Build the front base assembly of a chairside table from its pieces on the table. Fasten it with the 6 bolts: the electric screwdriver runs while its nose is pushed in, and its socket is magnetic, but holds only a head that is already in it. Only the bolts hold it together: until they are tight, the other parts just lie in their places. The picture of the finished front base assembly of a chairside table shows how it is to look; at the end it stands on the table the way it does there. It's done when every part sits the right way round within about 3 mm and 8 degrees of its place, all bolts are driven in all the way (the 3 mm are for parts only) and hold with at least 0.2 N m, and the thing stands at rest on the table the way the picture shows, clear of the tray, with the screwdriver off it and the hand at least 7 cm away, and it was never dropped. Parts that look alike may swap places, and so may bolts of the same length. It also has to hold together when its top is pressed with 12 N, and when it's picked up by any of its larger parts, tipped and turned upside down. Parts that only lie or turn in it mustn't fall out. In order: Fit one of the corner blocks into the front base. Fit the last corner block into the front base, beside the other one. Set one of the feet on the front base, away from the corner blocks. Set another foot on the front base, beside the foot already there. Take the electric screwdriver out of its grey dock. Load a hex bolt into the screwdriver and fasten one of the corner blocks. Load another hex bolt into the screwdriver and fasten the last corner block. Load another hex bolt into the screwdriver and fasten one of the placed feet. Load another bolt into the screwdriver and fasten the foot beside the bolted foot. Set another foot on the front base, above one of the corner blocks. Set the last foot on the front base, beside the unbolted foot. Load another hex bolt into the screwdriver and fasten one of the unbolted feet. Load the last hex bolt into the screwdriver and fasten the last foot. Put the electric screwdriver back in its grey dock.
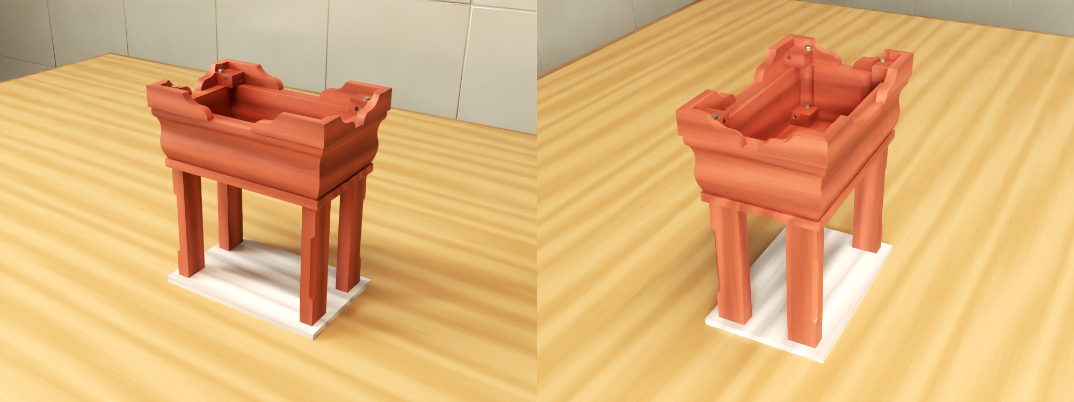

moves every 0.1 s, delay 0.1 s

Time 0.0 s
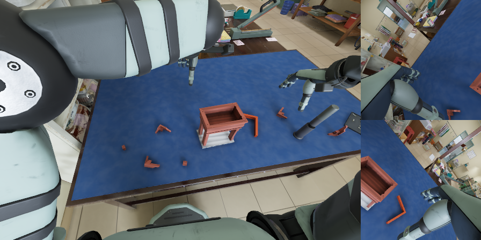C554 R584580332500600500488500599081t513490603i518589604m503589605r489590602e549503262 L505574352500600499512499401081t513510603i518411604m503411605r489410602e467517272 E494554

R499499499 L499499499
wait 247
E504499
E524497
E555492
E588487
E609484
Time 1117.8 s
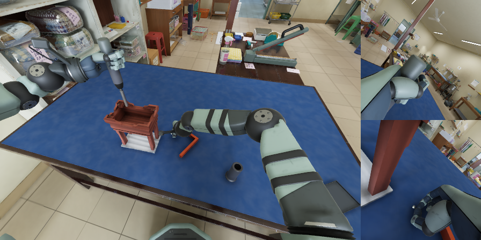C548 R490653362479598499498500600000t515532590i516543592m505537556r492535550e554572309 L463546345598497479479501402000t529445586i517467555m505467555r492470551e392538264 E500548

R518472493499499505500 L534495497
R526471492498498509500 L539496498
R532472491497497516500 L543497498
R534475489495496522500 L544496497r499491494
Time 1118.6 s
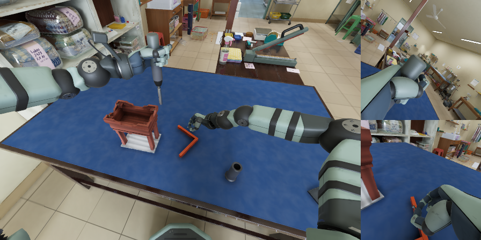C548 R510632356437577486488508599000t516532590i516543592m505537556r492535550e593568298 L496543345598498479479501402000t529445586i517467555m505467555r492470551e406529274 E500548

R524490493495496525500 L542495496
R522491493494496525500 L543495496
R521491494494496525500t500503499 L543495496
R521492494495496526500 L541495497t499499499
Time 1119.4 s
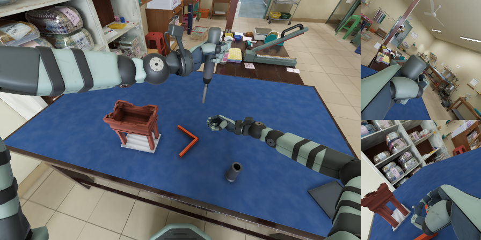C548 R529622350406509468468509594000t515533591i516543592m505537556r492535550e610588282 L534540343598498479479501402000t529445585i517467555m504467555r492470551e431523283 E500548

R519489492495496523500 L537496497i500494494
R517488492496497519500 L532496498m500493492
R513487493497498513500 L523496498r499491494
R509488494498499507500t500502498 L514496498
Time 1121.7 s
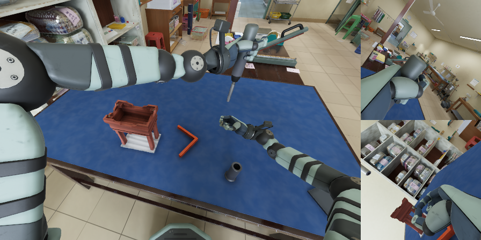C548 R540614347411473463460504592000t514533590i516543592m505537556r492535550e610600276 L553538343598498479479501402000t529445585i517466556m505467555r492470551e448523286 E500548

Rt501502498
Lt501500500
Lm499493492
hold
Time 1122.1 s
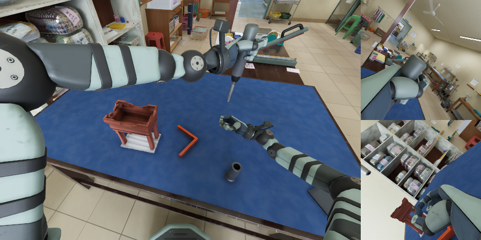C548 R540614347411473463460504592000t514532590i516543592m505537556r492535550e610600276 L553538343598498479479501402000t529445586i517467555m505467555r492470551e448523286 E500548

Lt499499500
hold
Lm500493492
hold
hold
Lt499499499m501493492
Li501494493
hold
Lt500499499
hold
hold
hold
Lt499499499
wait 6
Lm499493493
hold
Rt501503499 Lr499491493
R499498499
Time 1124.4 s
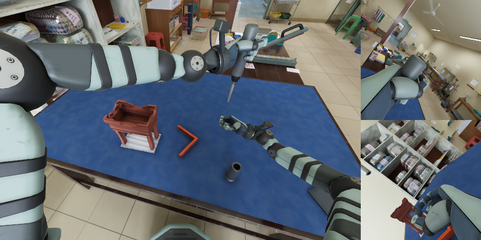C548 R540614347411473463460504592000t515532590i516543592m505537556r492535550e610600276 L553538343598498479479501402000t529445585i517467555m504467555r492470551e448523286 E500548

R499495498501502502500
R498490498501504504500
R498485499501507507500 Lm501493492
R498481499501509509500e502509491 Li500494493
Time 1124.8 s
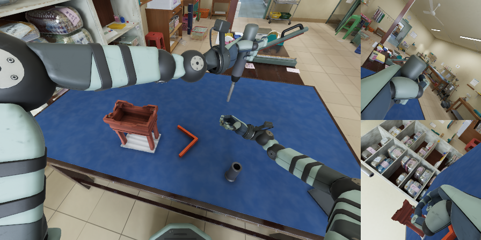C548 R540612347411471465463502593000t515532590i516543592m505537556r492535550e610601275 L553538343598498479479501402000t529445585i517467555m504467555r492471551e448523286 E500548

R497477499501511511500
R497475499502512512500 Lt500498499
R498476499502511512500
R498478499501510511500 Lr500491494
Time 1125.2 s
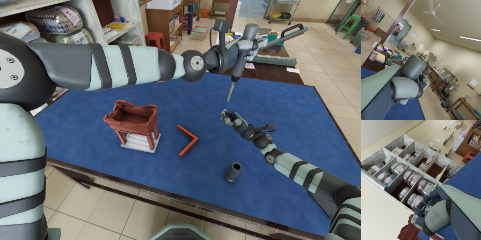C548 R539602347412457479479495598000t515532590i516543592m505537556r492535550e612603271 L553538343598498479479501402000t529445585i517467555m505467555r492471551e448523286 E500548

R498479499501508509500 Li501494493
R498480498501506507500 Lt500499500
R498483499
R499487499500501501500
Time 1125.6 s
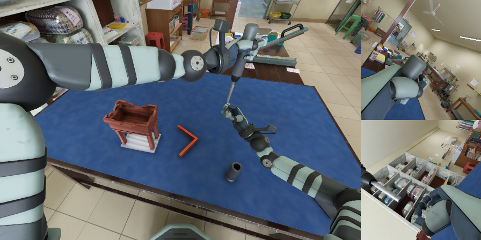C548 R539593348417445489492492599000t515533590i516543592m505537556r492535550e612605270 L553538343598498479479501402000t529445585i517467555m505467555r492471551e448523286 E500548

R499493499
hold
Lr499491494
hold
Lt499499499m499493492
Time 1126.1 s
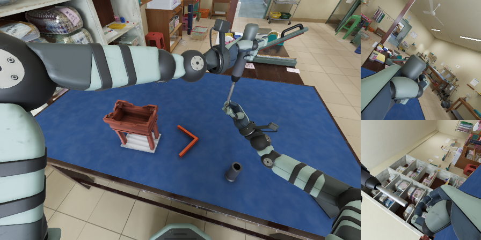C548 R539589348417445490493492599000t515533590i516543592m505537556r492535550e612603270 L553538343598498479479501402000t529445586i517467555m504467555r492470551e448523286 E500548

hold
Lt499499498
Li501494493
hold
hold
Lm501493492
Lt500499500
R499498498
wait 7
Lr499491493
hold
Lm499493492
R498498499t500502499i501497498
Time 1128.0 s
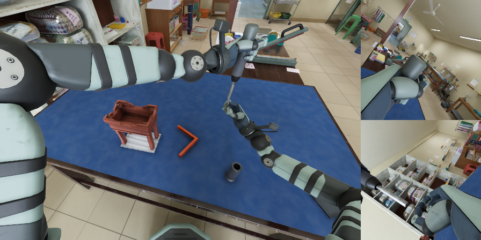C548 R539589348417445490493492599000t515533590i516543592m505537556r492535550e612603270 L553538343598498479479501402000t529445585i517467555m505467555r492471551e448523286 E500548

R497497499501501501500
R496495498
R497495498 Lt499499500r499491494
R499495498m500499501
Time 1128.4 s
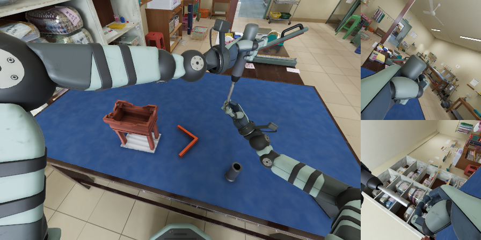C548 R538588348418444490494491599000t515532590i517543591m505538556r492535550e612604270 L553538343598498479479501402000t529445585i517467555m504467555r492471551e448523286 E500548

R499495498 Lm501493493
R499496499
R499496499
Lt500499499
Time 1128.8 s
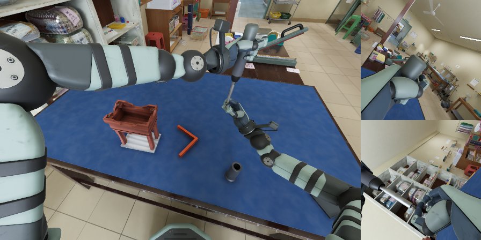C548 R538587348418444490494491599000t515532590i517543591m505537557r492535550e613603270 L553538343598498479479501402000t529445586i517467555m505467555r492471551e448523286 E500548

R499497499
hold
R498498499500500498500
R498498499499500497500
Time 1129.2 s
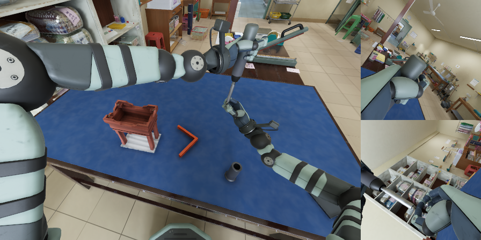C548 R538586348418444490494491599000t515532590i517543591m505537557r492535550e613602270 L553538343598498479479501402000t529445586i517467555m505467555r492471551e448523286 E500548

R499498498499500495500
R500499498499500493500
R500498498498500492500
R500498498497498492500
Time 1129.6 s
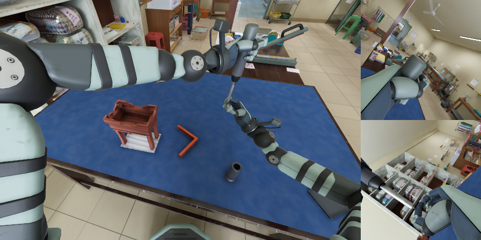C548 R538586348413451491493494600000t515532590i517543591m505537557r492535550e615599269 L553538343598498479479501402000t529445586i517467555m505467555r492471551e448523286 E500548

R500498499498492492500 Lm499493492
R500499499499493494500
R500499499499503497500
R499499498500510499500
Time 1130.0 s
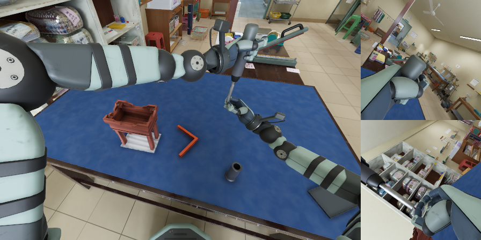C548 R539586348410459487486498599000t515532590i517542591m505537557r492535550e617595268 L553538343598498479479501402000t529445586i517467555m504467555r492471551e448523286 E500548

R499498497500513500500 Lt499499499
R499498498500510500500
R499499499500501500500 Lm501493492
R499500499500494500500
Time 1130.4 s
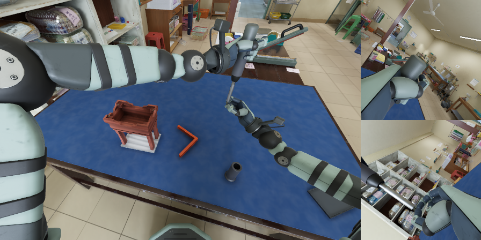C548 R539586348408460500501498600000t515532590i517542591m505537557r492535550e618594266 L553538343598498479479501402000t529445585i517467555m504467555r492471551e448523286 E500548

R499501499500495500500
R499501499500497500500
R498503499
R498504498
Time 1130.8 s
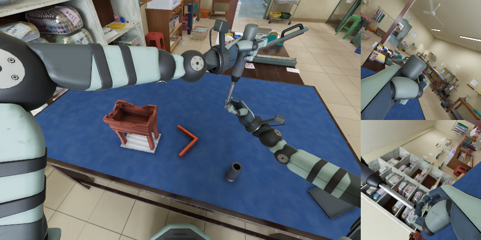C548 R539586348409459494494498600000t515532590i517542591m505537557r492535550e618594266 L553538343598498479479501402000t529445585i517467555m505467555r492471551e448523286 E500548

R499506498
R499506499 Lt500499499
R499505499
R499504499
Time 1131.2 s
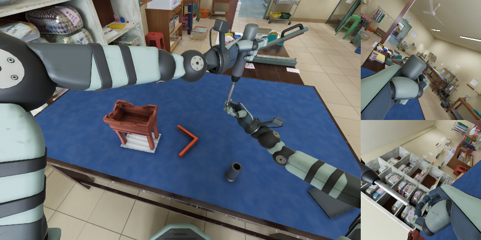C548 R538589348409460494494498600000t515532590i517542591m505537557r492535550e617595267 L553538343598498479479501402000t529445585i517467555m505467555r492471551e448523286 E500548

Rt500502499
R499500499
hold
Rt500502499
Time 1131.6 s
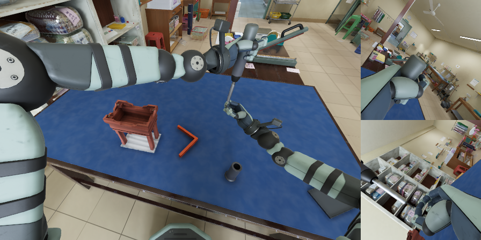C548 R539590348409460494494498600000t515533590i517541591m505537557r492535550e617596267 L553538343598498479479501402000t529445585i517467555m505467555r492471551e448523286 E500548

Re496462525
Lm499493492
Lt500499500
hold
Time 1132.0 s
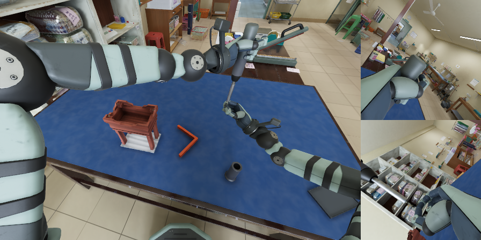C548 R538590348409459494494498600000t515533590i517541591m505537557r492535550e616589272 L553538343598498479479501402000t529445585i517467555m504467555r492471551e448523286 E500548

hold
hold
hold
Lm501493492
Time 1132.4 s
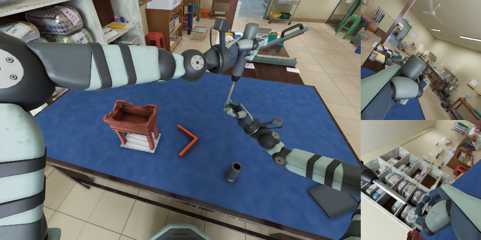C548 R539590348409459494494498600000t515533590i517541591m505537557r492535550e616586273 L553538343598498479479501402000t529445586i517467555m504467555r492471551e448523286 E500548

Lt499499499r500491494
hold
R499499498
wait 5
Lr499491494
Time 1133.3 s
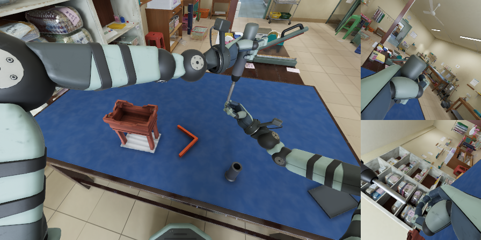C548 R539590347409459494494498600000t515533590i517541591m505537557r492535550e616586273 L553538343598498479479501402000t529445585i517467555m505467555r492471551e448523286 E500548

hold
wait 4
Lm499493493
hold
Li500494493r499491494
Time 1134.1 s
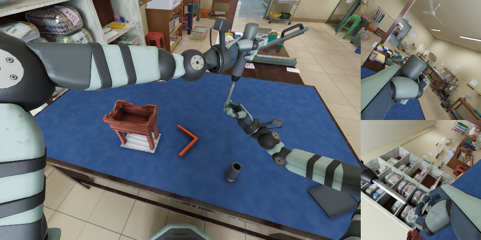C548 R539590347409459494494498600000t515533590i517541591m505537557r492535550e616586273 L553538343598498479479501402000t529445585i517467555m504467555r492471551e448523286 E500548

hold
Lm500493492
Lr499491494
Li501494493
hold
Lm501493492
Lt500499500
hold
Li501494493
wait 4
Lt499499499
hold
hold
Lt500499498
hold
hold
Li501494493
Lm500493492
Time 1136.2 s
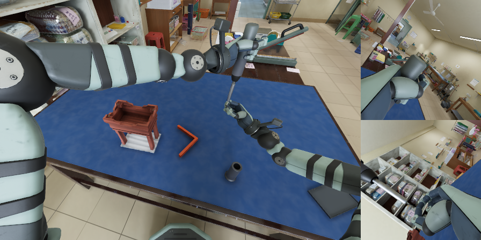C548 R539590347409459494494498600000t515533590i517541591m505537557r492535550e616586273 L553538343598498479479501402000t529445585i517467555m505467555r492470551e448523286 E500548

Lt499499500
hold
Lr499491493
Lt500499500
hold
Lm499493492
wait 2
Lr500491494
hold
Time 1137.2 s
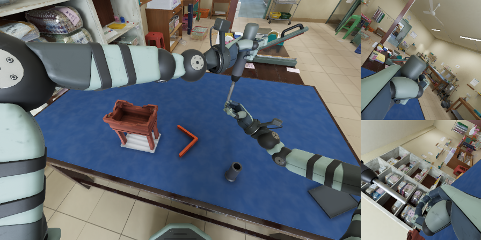C548 R539590347409459494494498600000t515533590i517541591m505537557r492535550e616586273 L553538343598498479479501402000t529445586i517467555m504467555r492471551e448523286 E500548

Lm501493492
hold
hold
hold
hold
Lr499491494
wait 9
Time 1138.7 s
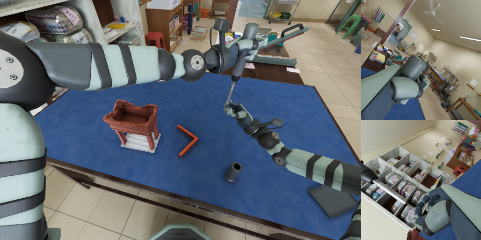C548 R539590347409459494494498600000t515533590i517541591m505537557r492535550e616586273 L553538343598498479479501402000t529445586i517467555m505467555r492471551e448523286 E500548

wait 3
Lm499493492
Lt499498499
hold
Lr499491494
Lm500493492
hold
hold
Lm501493492
hold
hold
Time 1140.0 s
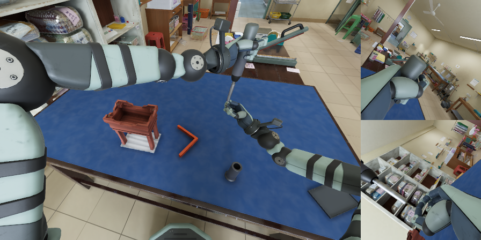C548 R539590347409459494494498600000t515533590i517541591m505537557r492535550e616586273 L553538343598498479479501402000t529445586i517467555m505467555r492471551e448523286 E500548

hold
Lt500499499
hold
hold
Lt499499499
hold
hold
hold
Lm500493493
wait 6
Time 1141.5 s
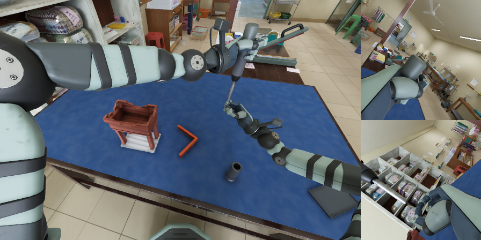C548 R539590347409459494494498600000t515533590i517541591m505537557r492535550e616586273 L553538343598498479479501402000t529445585i517467555m505467555r492471551e448523286 E500548

hold
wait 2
R501501499 L498496498
R505504499 L497492498
R509509498 L493487498m499493492
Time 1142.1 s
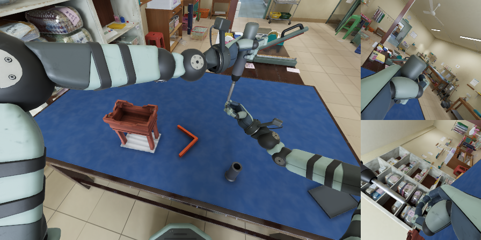C548 R539590348409459494494498600000t515533590i517541591m505537557r492535550e616586273 L553537343598498479479501402000t529445585i517467555m505467555r492471551e448523286 E500548

R512514497500500499500 L486483498
R508514495497498497500 L477482497
R497511491493496495500 L468483497t500499500
R487507489490495492500 L461485496
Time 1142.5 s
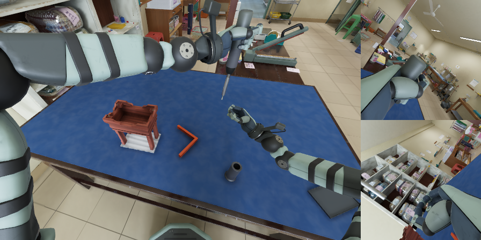C548 R543597346408462493492502600000t515533590i517541591m505537557r492535550e617587271 L545531343598498479479501402000t529445585i517467555m504467555r492471551e443521283 E500548

R482504489488493490500 L457489495m501493492
R481502489488493490500 L455494495t500499500
R480501489488493490500 L456498495
R479501490487493490500 L457503496
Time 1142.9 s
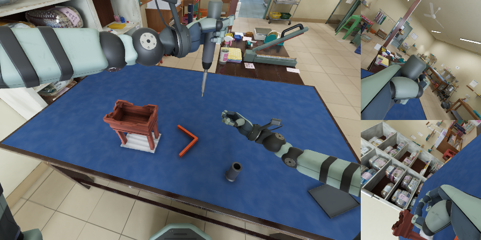C548 R536599342404474490484521597000t515533590i517541591m505537557r492535550e620581268 L527527341598498480480501402000t529445586i517467555m505467555r492471551e429519278 E500548

R478501490487493490500 L457505495t499499499e470504490
R478500490488492490500 L457507495
R477499491488492490500 L458508496t499499498
R476499491488493490500 L459512497
